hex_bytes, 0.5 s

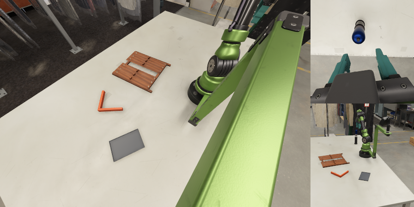R 541 271 678, -1 100 1, 41 0 91, 59. Camera 528, 0 88 48, 100 0 0

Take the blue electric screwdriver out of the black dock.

92E7D6B338008008005DF
